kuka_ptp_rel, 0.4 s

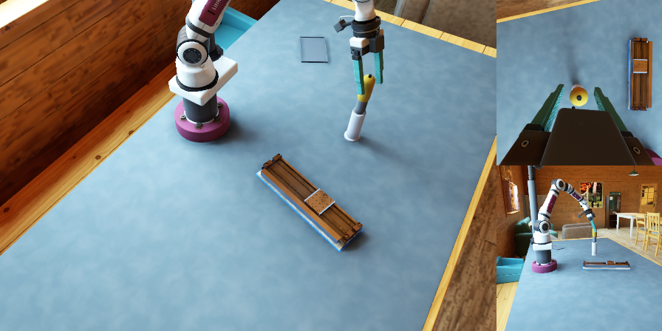R joints -34 24 95 -39 58 52, 426 200 215, 36 -12 -93, -33 -94 0, 60. Camera 606 -670 946, -33 51 -80, 84 55 0

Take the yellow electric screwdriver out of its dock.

PTP_REL {A1 0.00, A2 2.89, A3 2.78, A4 -0.47, A5 -6.13, A6 5.11}
